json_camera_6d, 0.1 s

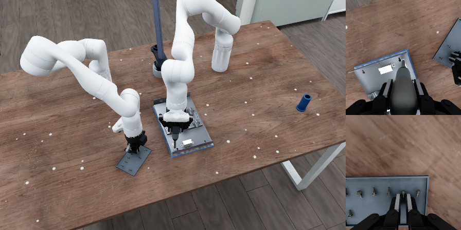R -161 149 1243, -1 62 78, 49 -68 55, 8. L 11 53 1137, -2 62 78, -100 -2 0, 34. Camera 1096, 1 -62 -78
{"right": {"position": [-0.161, 0.149, 1.243], "rotation": [-0.872, -0.389, 0.297, 0.489, -0.681, 0.545], "gripper": 0.008}, "left": {"position": [0.011, 0.053, 1.137], "rotation": [-0.019, 0.781, -0.624, -1.000, -0.025, -0.001], "gripper": 0.034}}

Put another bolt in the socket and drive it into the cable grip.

{"right": {"position": [-0.161, 0.148, 1.243], "rotation": [-0.872, -0.389, 0.298, 0.490, -0.680, 0.545], "gripper": 0.000}, "left": {"position": [0.011, 0.054, 1.139], "rotation": [-0.018, 0.779, -0.627, -1.000, -0.024, 0.000], "gripper": 0.000}}
